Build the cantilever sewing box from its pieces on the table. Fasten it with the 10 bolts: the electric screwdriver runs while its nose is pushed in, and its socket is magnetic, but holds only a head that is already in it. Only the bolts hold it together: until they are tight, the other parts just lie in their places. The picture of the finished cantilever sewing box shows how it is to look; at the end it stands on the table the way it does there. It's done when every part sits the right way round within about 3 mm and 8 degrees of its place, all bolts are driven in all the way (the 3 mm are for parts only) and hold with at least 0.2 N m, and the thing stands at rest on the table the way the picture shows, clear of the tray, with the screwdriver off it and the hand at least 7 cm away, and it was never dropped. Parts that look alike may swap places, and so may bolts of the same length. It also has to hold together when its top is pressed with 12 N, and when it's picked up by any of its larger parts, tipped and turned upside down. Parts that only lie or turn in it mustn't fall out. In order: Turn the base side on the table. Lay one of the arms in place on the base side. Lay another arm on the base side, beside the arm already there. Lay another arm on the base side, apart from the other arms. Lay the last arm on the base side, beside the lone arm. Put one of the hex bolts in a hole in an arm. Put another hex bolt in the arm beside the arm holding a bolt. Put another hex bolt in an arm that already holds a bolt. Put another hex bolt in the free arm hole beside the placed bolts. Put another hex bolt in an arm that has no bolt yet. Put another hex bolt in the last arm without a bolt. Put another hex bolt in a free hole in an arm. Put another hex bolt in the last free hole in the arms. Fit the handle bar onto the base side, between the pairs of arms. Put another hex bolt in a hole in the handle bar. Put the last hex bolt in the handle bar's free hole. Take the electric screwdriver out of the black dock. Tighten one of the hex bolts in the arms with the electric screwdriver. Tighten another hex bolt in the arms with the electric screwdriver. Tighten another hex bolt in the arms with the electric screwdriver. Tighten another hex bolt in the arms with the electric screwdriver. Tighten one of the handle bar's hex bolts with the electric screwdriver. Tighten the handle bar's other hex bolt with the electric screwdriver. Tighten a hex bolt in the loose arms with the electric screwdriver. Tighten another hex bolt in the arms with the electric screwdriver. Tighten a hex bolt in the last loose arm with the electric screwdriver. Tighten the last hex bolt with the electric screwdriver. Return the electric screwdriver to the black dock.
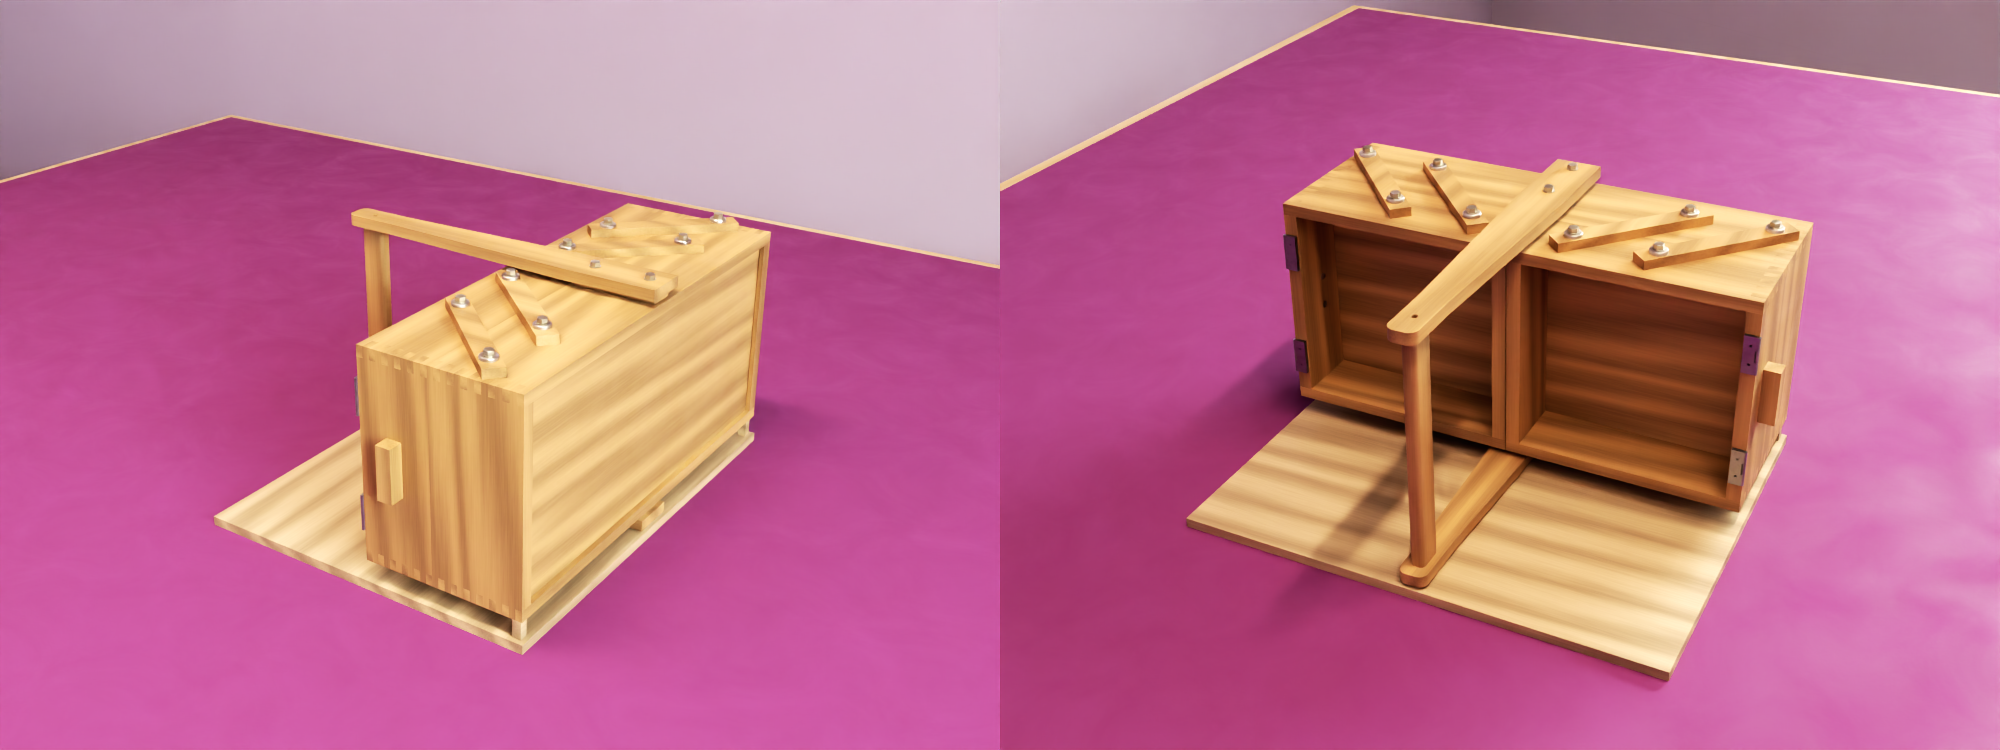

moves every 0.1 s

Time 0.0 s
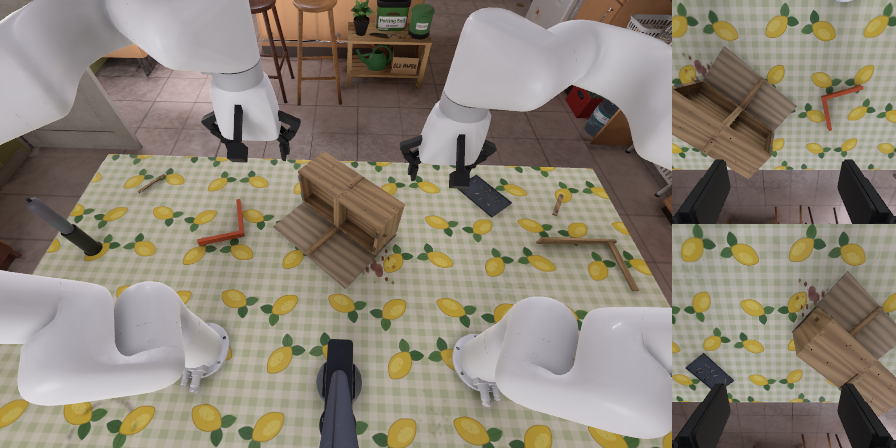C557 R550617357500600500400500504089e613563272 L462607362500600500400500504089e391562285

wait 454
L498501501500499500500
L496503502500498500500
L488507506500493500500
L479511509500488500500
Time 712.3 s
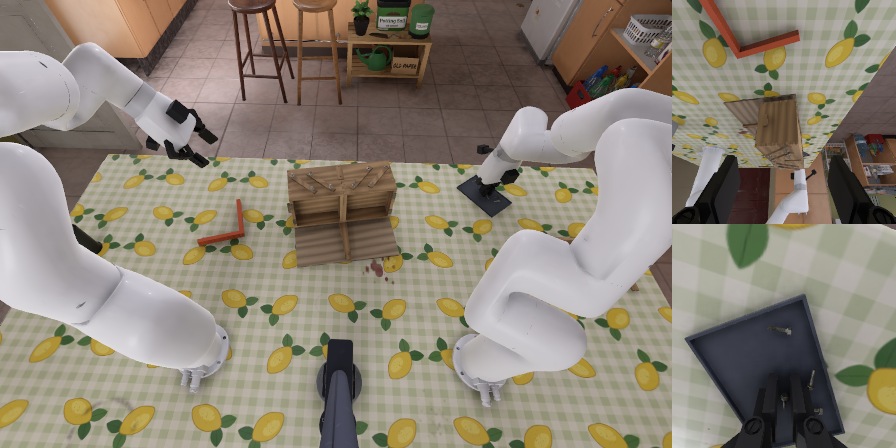C557 R620693411500600500597500526012e604573326 L419636395557582498504500600075e413557298

R500502500
hold
R500501500500500500494
R500499500500500500494
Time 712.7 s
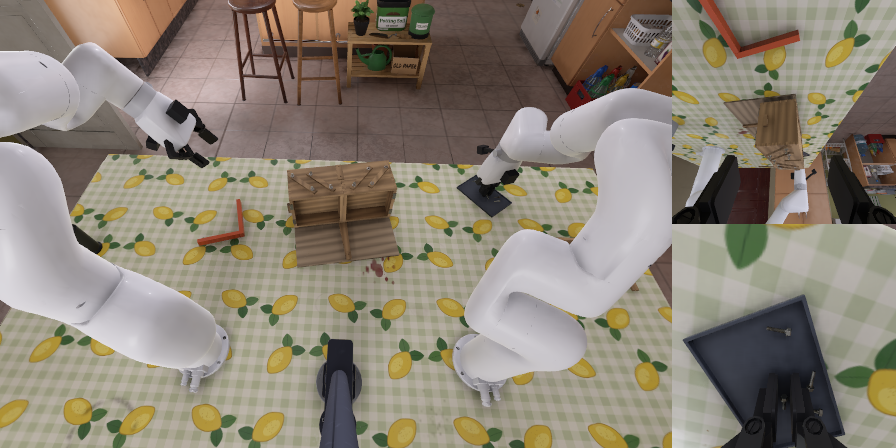C557 R621694411500600500597500526011e604573326 L419636395557582498504500600075e413557298

R500499500500500500495
R500501500
hold
hold
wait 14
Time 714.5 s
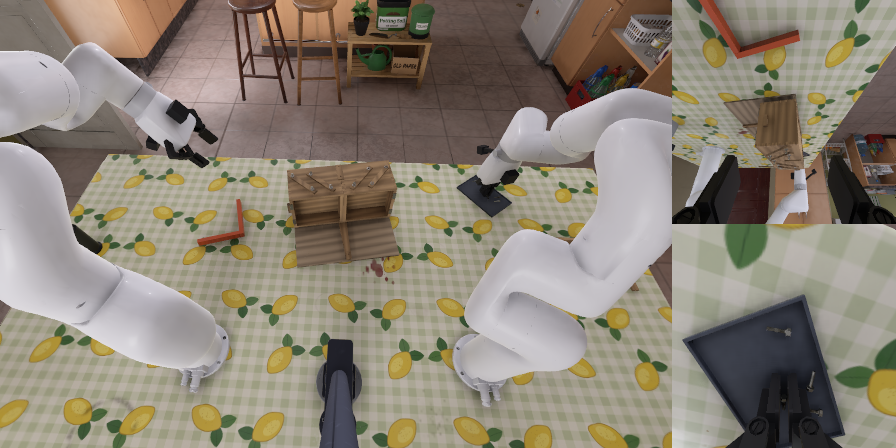C557 R621694411500600500597500526006e604573326 L419636395557582498504500600075e413557298

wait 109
R500500500
R499498500
R496490500500499501500
R491478500501497503500
R484469499501493507500
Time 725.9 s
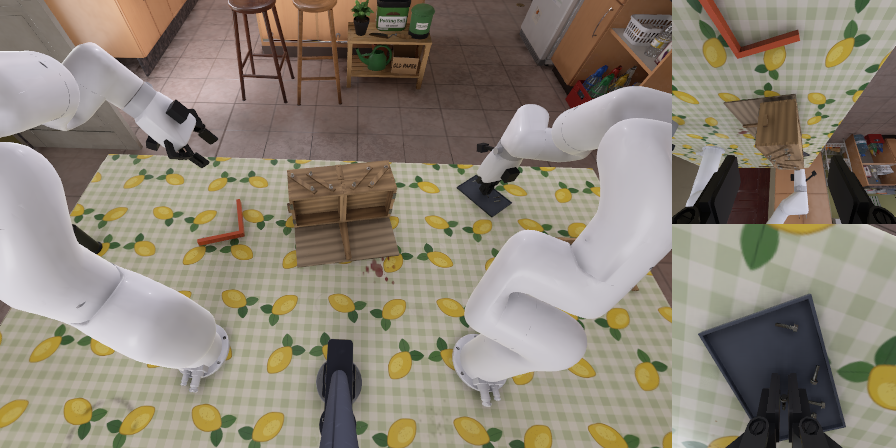C557 R619689411498600501596502528006e603571323 L419636395557582498504500600075e413557298

R475467496501489512500
R467466495502486516500
R460465496504484518500
R456467496505483520500
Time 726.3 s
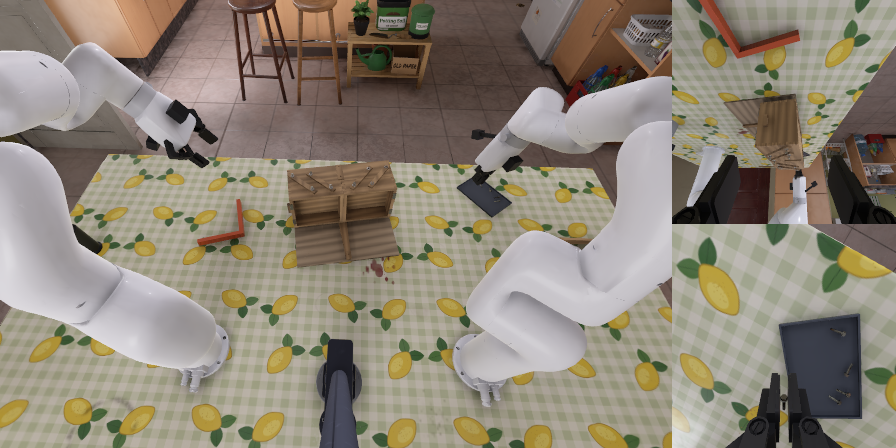C557 R606676409478598502587519545006e602566316 L419636395557582498504500600075e413557298

R454467498506482521500
R456467499507483520500
R455467497508484520500
R455468495509485520500
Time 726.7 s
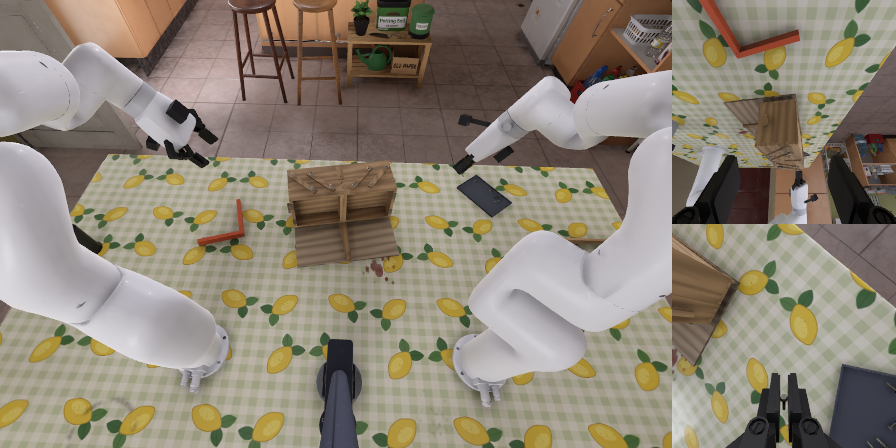C557 R589664408455589502569533565006e601564311 L419636395557582498504500600075e413557298

R454468496510485521500
R452470497512486521500
R452473497513487520500e502499495
R451476495513487520500
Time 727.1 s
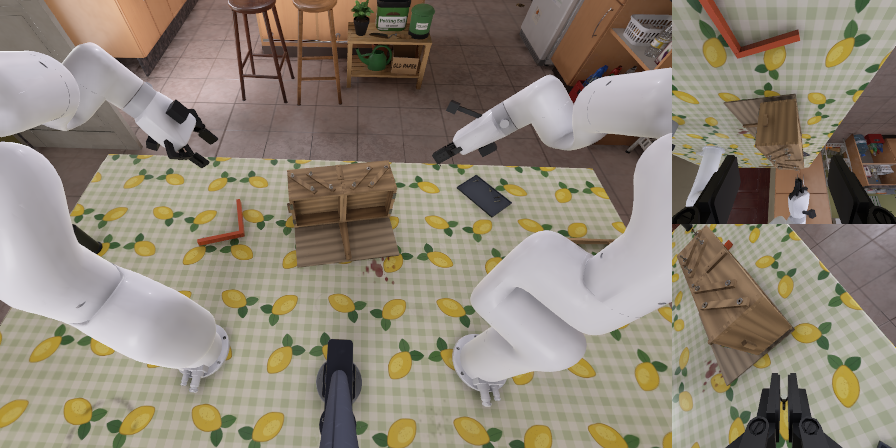C557 R570651406432573503543537582006e600562307 L419636395557582498504500600075e413557298

R450478494514488520500
R449483494515490520500
R448487494516491520500
R450492494516492520500
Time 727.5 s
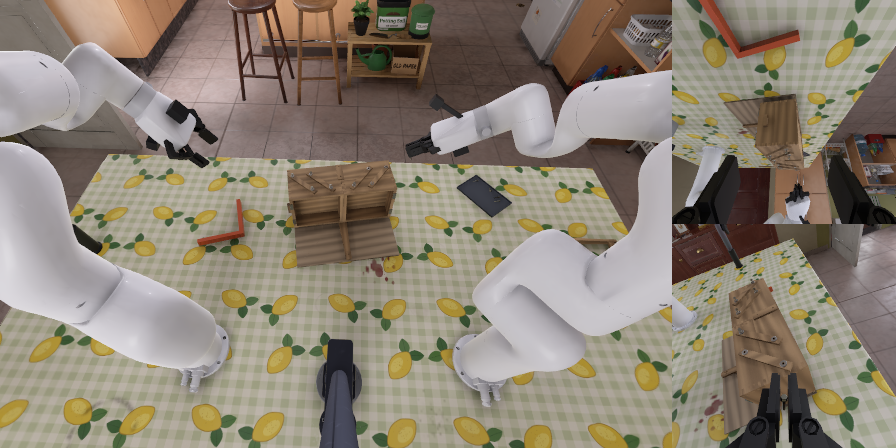C557 R549643404414551504520527594006e600562308 L419636395557582498504500600075e413557298

R450499493517493520500
R455506493516495518500
R464511494513497515500
R477514497510498511500
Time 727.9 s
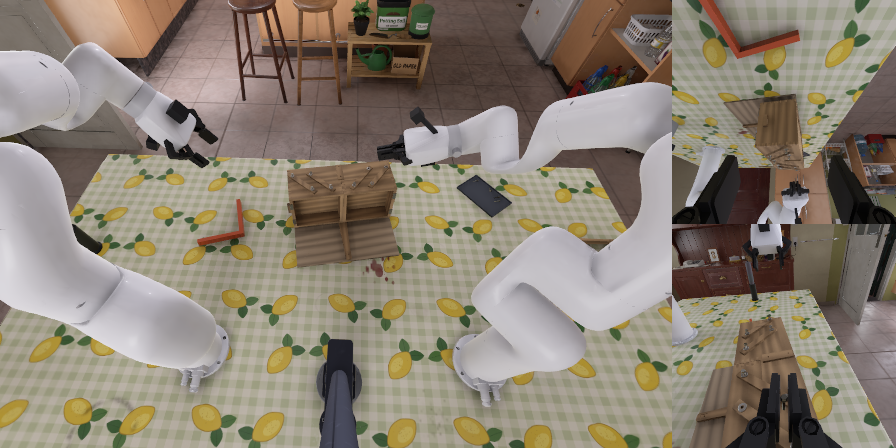C557 R528644402403524504505505600006e607567315 L419636395557582498504500600075e413557298

R485514498506499507500
R493511500503500503500
R496506501
R499504501
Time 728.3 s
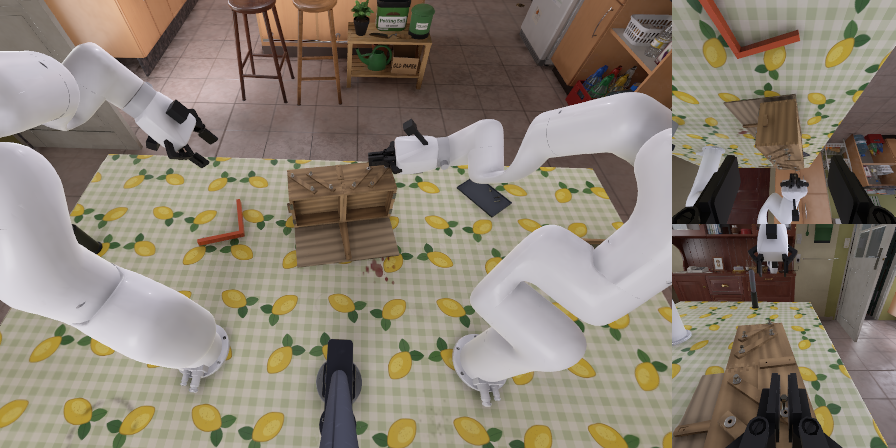C557 R524648401402517504504500600006e610572320 L419636395557582498504500600075e413557298

hold
hold
hold
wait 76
R499501500
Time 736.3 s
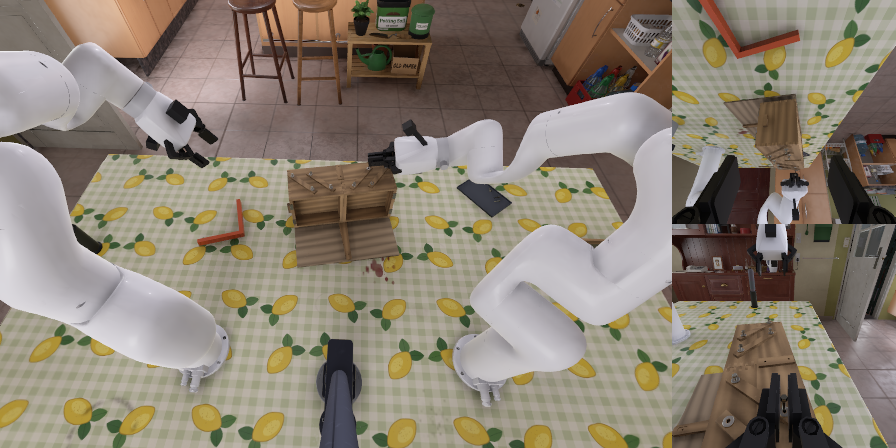C557 R524649401402517504504500600006e610572320 L419636395557582498504500600075e413557298

R498503501
R498504501
R499503501
R499502500
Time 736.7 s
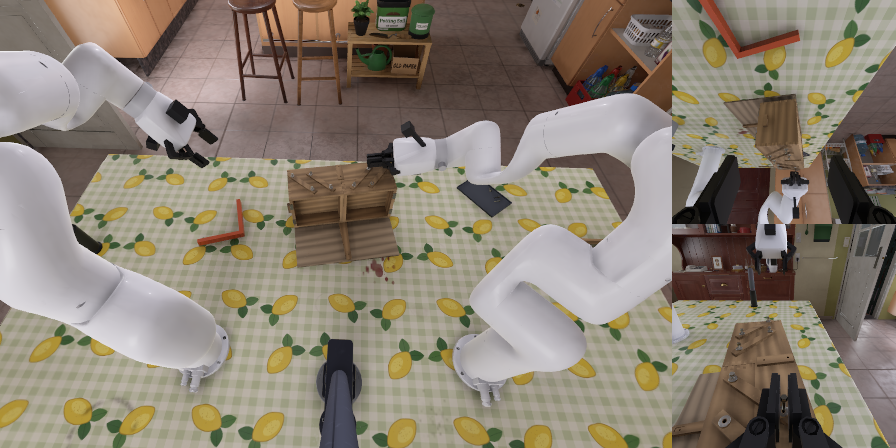C557 R523650402402517504504500600006e611573321 L419636395557582498504500600075e413557298

R499502500
R500502500
R501502501
hold
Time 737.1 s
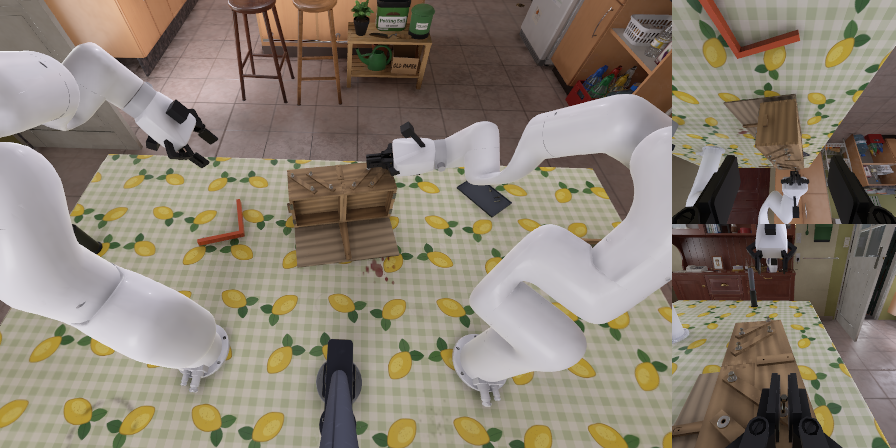C557 R523650402402517504504500600006e611573322 L419636395557582498504500600075e413557298

R501503500
hold
R501504500
R501505500
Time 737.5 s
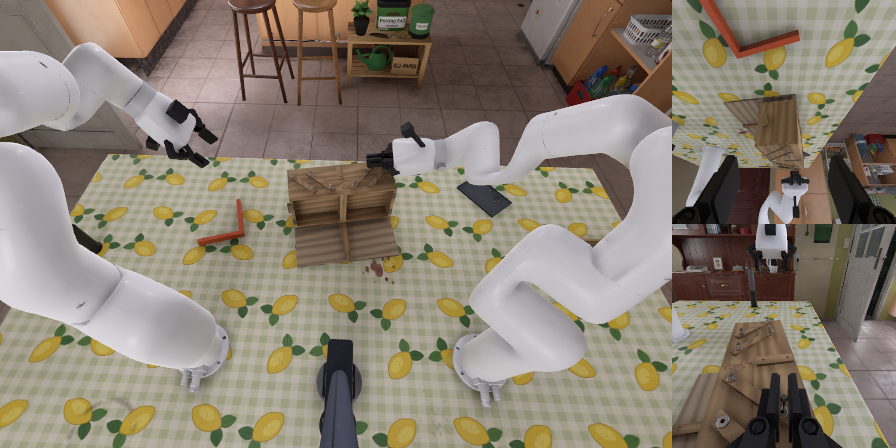C557 R523650402401517504504499600007e611573322 L419636395557582498504500600075e413557298

R500500500500500500500
hold
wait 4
R501500500
hold
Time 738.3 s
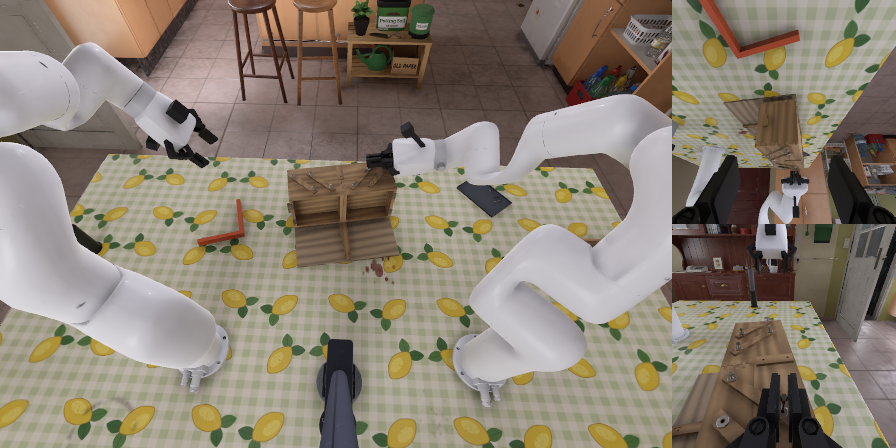C557 R523650402401517504504499600006e611573322 L419636395557582498504500600075e413557298

hold
hold
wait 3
R499500500500501499500
hold
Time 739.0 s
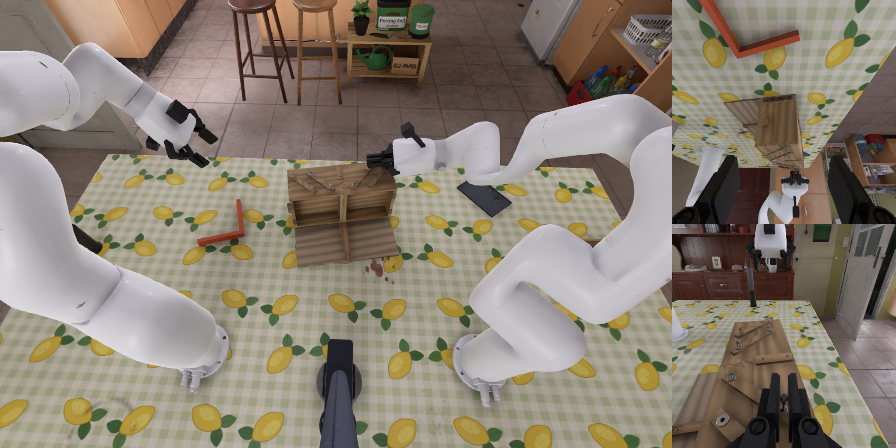C557 R523650402402517505504499600006e611573321 L419636395557582498504500600075e413557298

R500499499500500500500
R502500499
R502501499
hold
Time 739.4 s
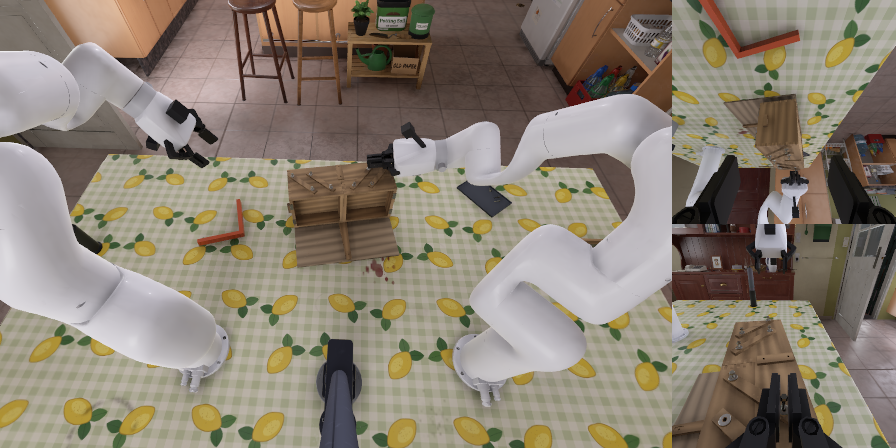C557 R523650401402517504504500600006e611573321 L419636395557582498504500600075e413557298

R500502500
hold
R500503500
hold
R501505500
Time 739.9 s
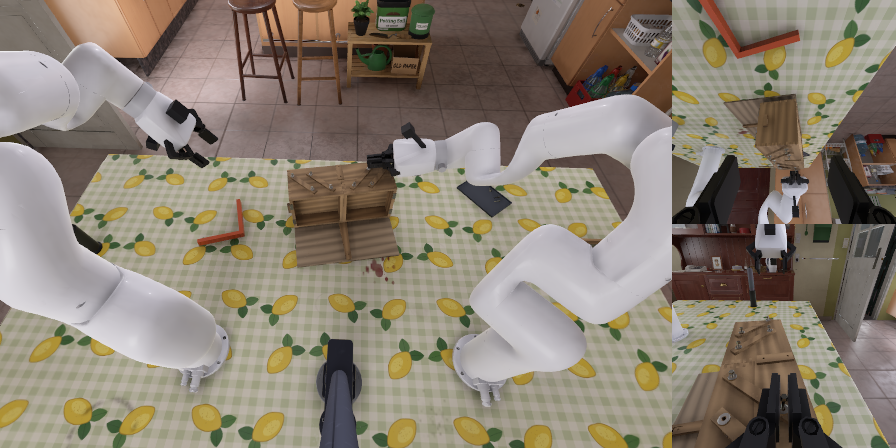C557 R523651402402517504504499600006e611573321 L419636395557582498504500600075e413557298

hold
hold
hold
hold
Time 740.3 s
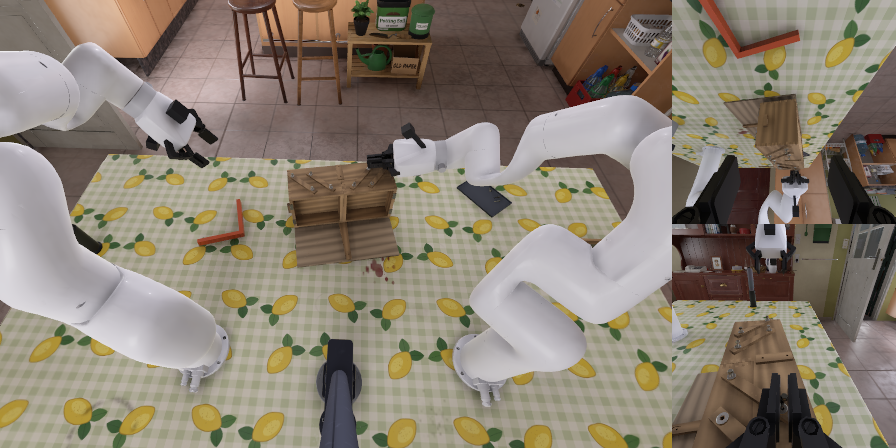C557 R523651402401516504504499600006e611573322 L419636395557582498504500600075e413557298

hold
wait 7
R501501499
R501499500
R501498500
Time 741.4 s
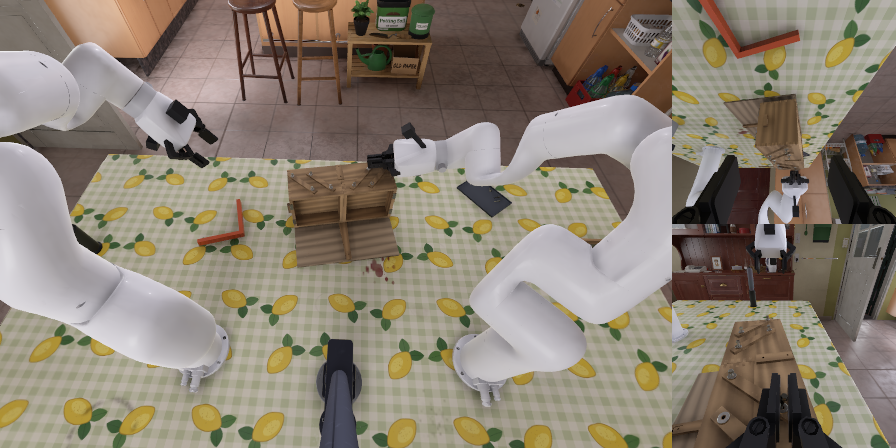C557 R524651402402517504504500600006e611573321 L419636395557582498504500600075e413557298

R500498499
hold
R498500499
R499501500
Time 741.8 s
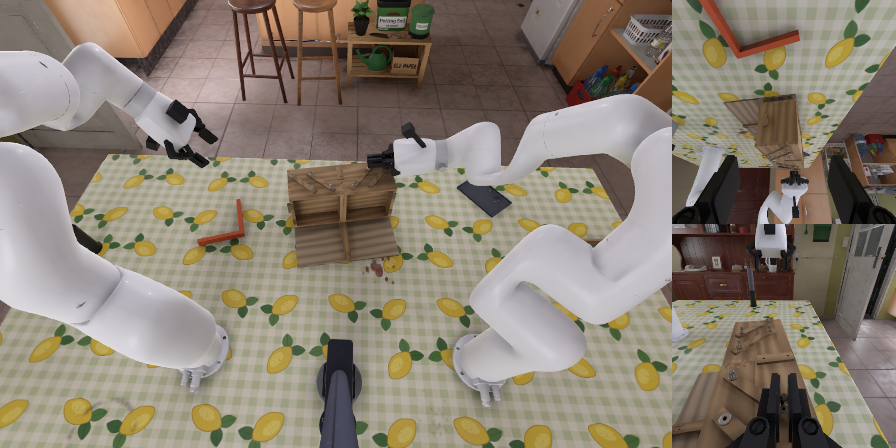C557 R523650401402517504504500600006e611573321 L419636395557582498504500600075e413557298

hold
R501502500
R501503500
R500503500
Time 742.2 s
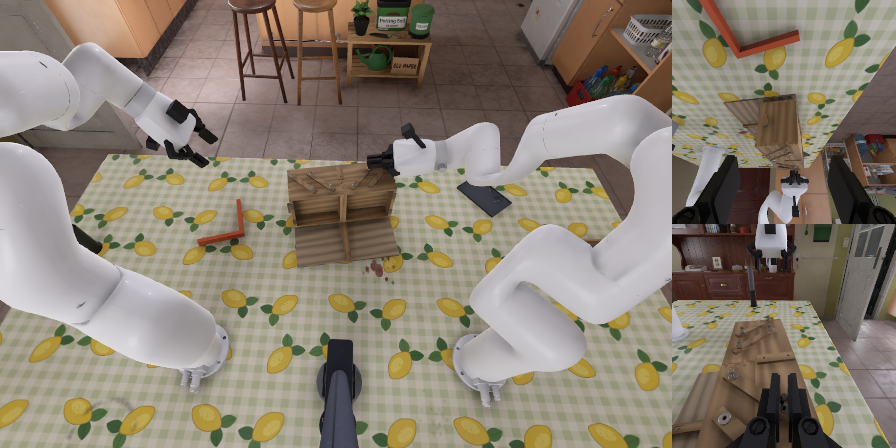C557 R523651401402517504504499600006e611573321 L419636395557582498504500600075e413557298

R500504500
hold
hold
hold
hold
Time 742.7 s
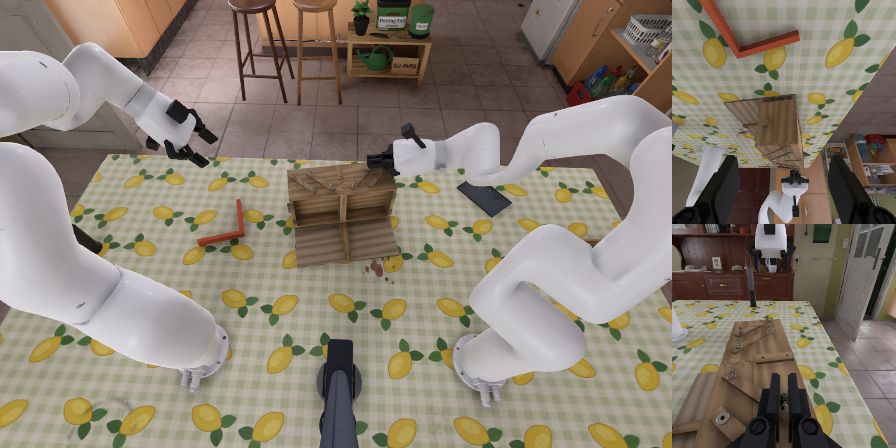C557 R523651402401517504504499600006e611573322 L419636395557582498504500600075e413557298

hold
hold
hold
hold
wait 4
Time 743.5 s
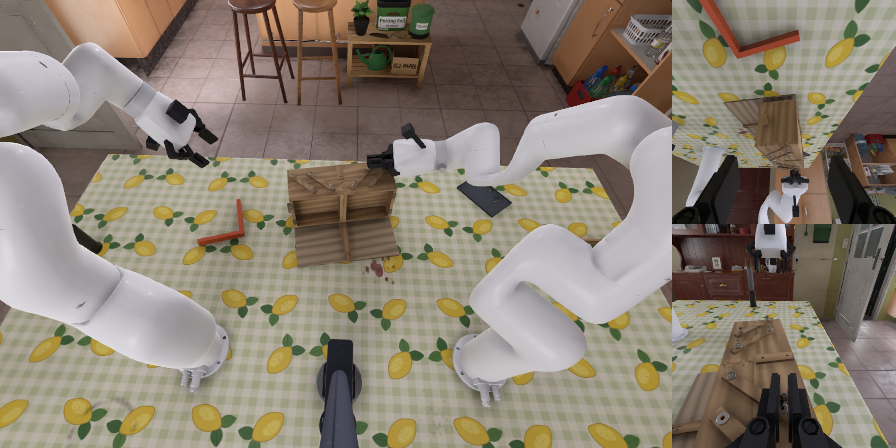C557 R523651402401516504504499600006e611573322 L419636395557582498504500600075e413557298

hold
R500501499
R499499499
R499496499
R499494500
R500495501
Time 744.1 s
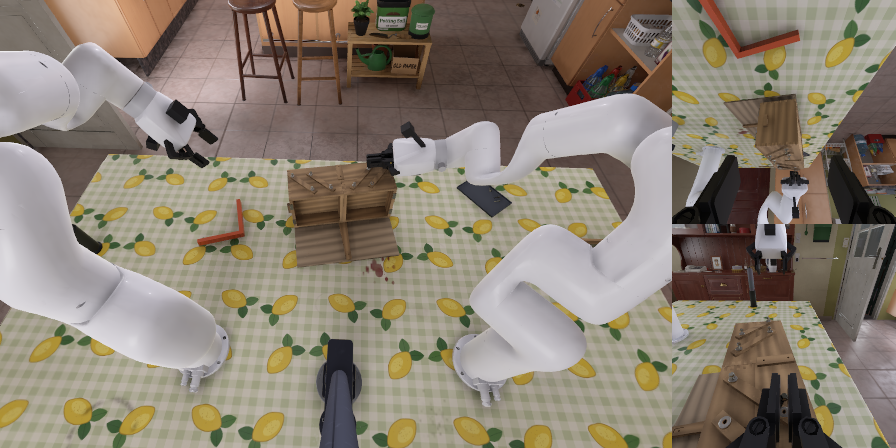C557 R523650401402517504504500600006e611572321 L419636395557582498504500600075e413557298

R501497501
hold
hold
hold
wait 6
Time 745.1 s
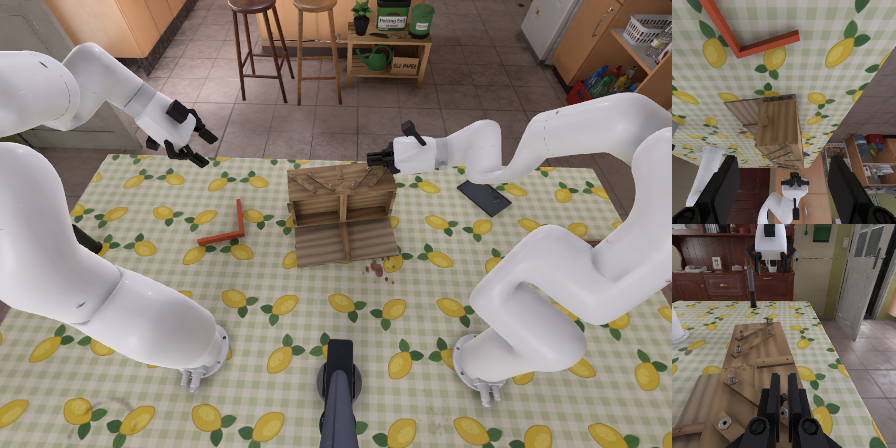C557 R523649402402517504504500600006e610572320 L419636395557582498504500600075e413557298

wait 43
R500498500
R501495500
R506489501498500498500
R513483502497500495500
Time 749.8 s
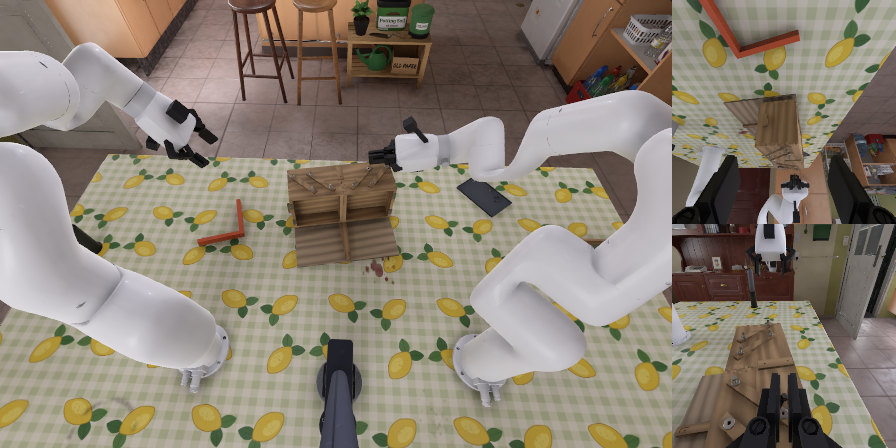C557 R524647402402518504504501600006e609571319 L419636395557582498504500600075e413557298

R525481503494501491500
R537484503491502487500
R547492505488504484500
R549500506487504482500
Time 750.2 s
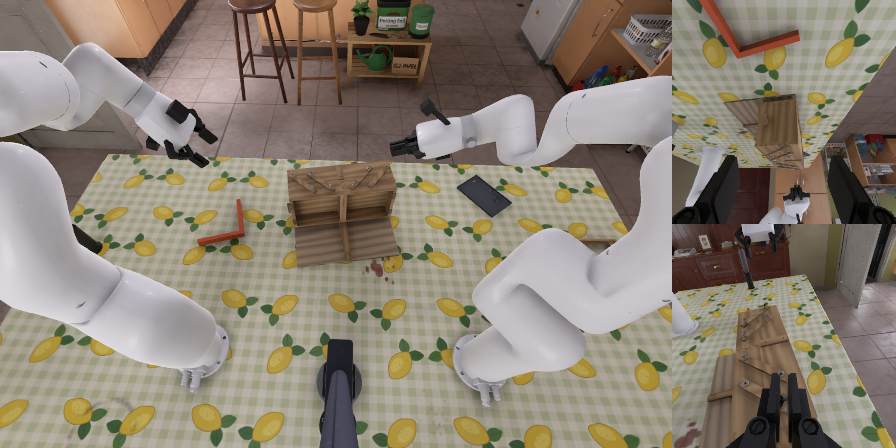C557 R538641403406535504509511599006e602563309 L419636395557582498504500600075e413557298

R550508507487505481500
R550512508488506480500
R549517507488507480500
R548519508489508480500
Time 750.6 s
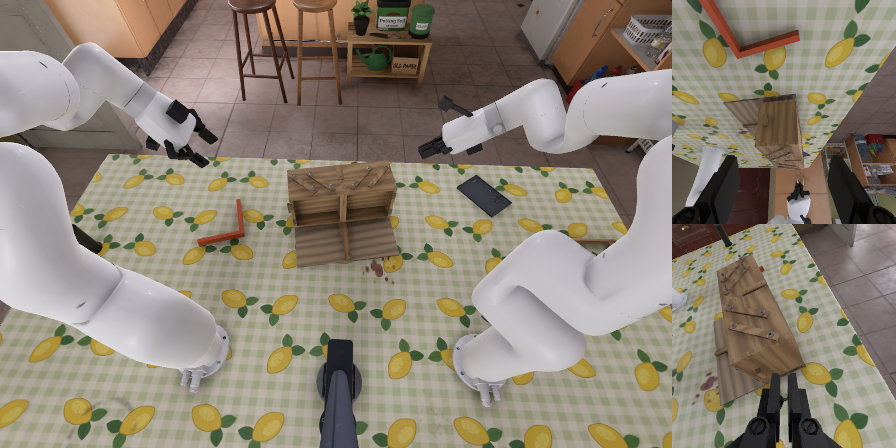C557 R561646406422563503525526593006e600562307 L419636395557582498504500600075e413557298

R548522507489509480500
R546525505490509480500
R546526503491510480500
R546526503492510479500
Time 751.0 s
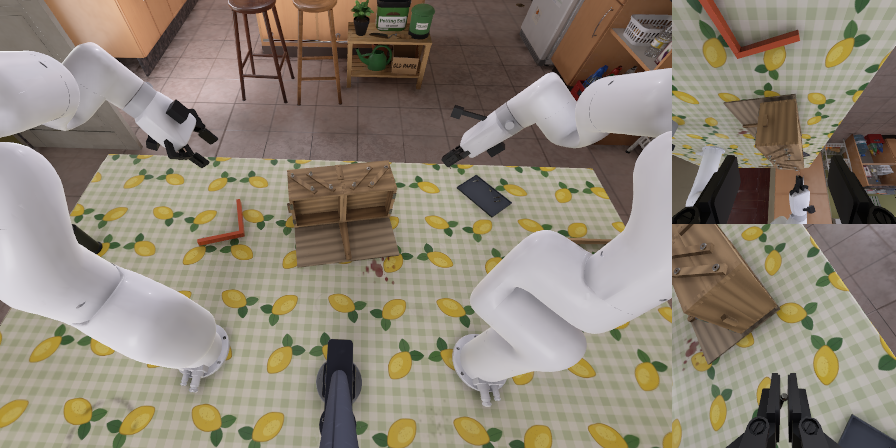C557 R581657408443582502545529584006e601563309 L419636395557582498504500600075e413557298

R546525503493511479500
R544526503493512479500
R544526503494512479500
R545526504495512479500
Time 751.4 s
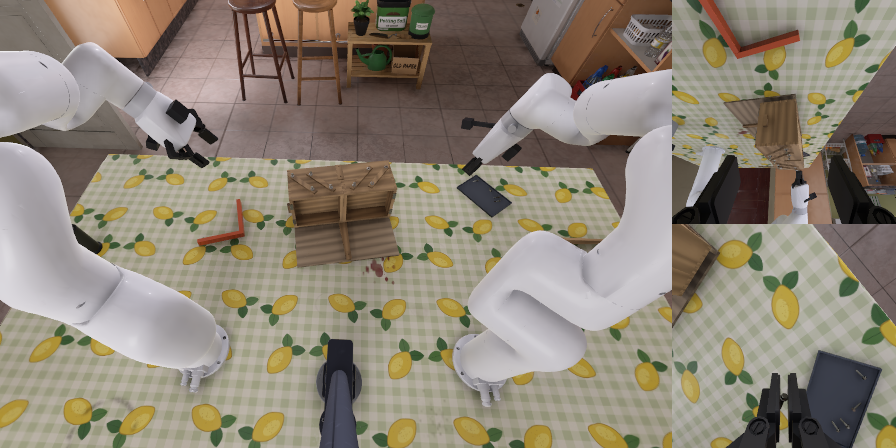C557 R597666409466594501563522574006e601564312 L419636395557582498504500600075e413557298

R546529504496513480500
R542534504497513480500
R534535503498510483500
R523531502499507486500
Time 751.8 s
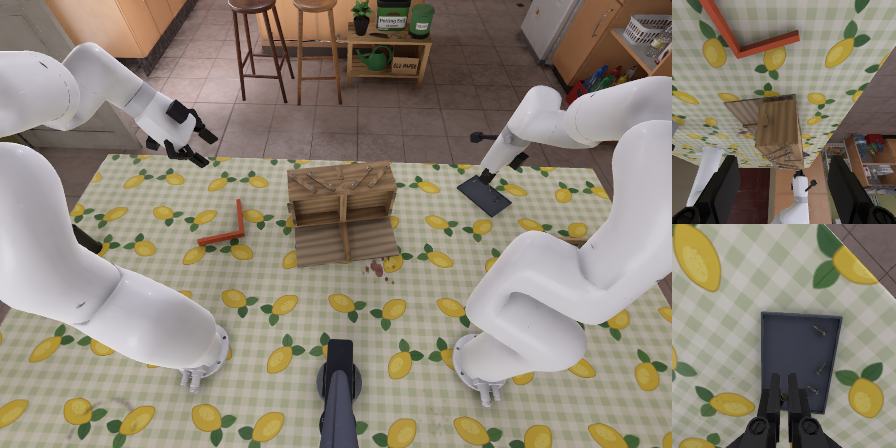C557 R616680411494600500580505560006e603568318 L419636395557582498504500600075e413557298

R515523501500505491500
R505514500500503495500
R502506499500501498500
hold
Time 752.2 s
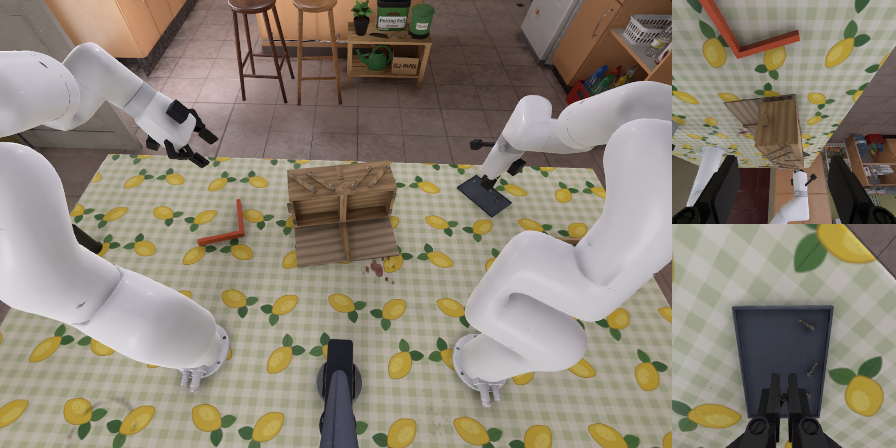C557 R618685411500600500582500557006e603570321 L419636395557582498504500600075e413557298

hold
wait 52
R500502501
R499504501
R499509500
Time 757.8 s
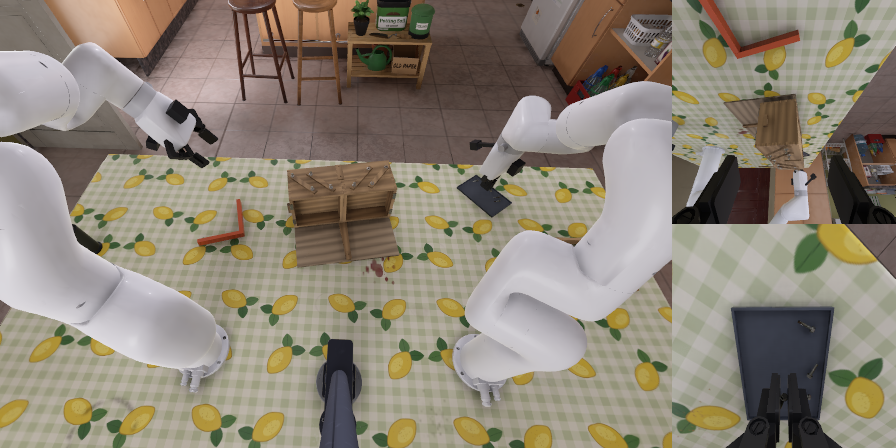C557 R618686411500600500582500557006e603570322 L419636395557582498504500600075e413557298

R500513500
R500516499
R500513500e506506505
R499509500
